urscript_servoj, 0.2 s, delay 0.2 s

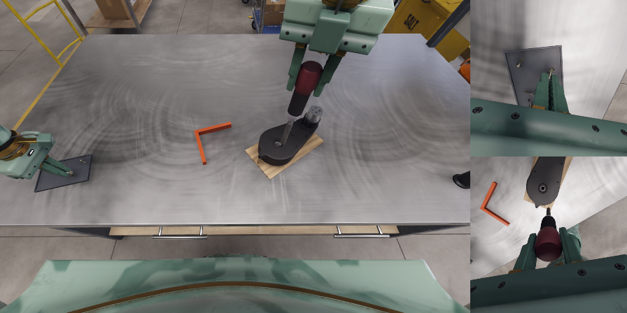R joints 114 33 -78 112 -119 130 55, 422 -118 1078, -1 0 -100, -34 -94 0, 34. L joints 74 87 -88 99 113 -77 118, 393 502 800, 0 -11 -99, -100 7 -1, 4. Torso joints 265. Base. Head 0 60. Camera 164 0 1283, 50 0 -87, 0 -100 0
servoj([1.9846, 0.5803, -1.3631, 1.9510, -2.0812, 2.2685, 0.9531]) # right
rq_move(176) # right
servoj([1.2993, 1.5202, -1.5340, 1.7222, 1.9658, -1.3487, 2.0523]) # left
rq_move(247) # left
set_torso([0.265])
set_base([0.000, 0.000, 0.0000])
set_head([-0.0004, 1.0462])

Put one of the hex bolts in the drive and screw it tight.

servoj([1.9862, 0.5801, -1.3623, 1.9504, -2.0804, 2.2696, 0.9525]) # right
rq_move(198) # right
servoj([1.2823, 1.4983, -1.4903, 1.8636, 2.1531, -1.3235, 2.1073]) # left
rq_move(241) # left
set_base([0.000, 0.000, 0.0001])
set_head([-0.0031, 1.0436])
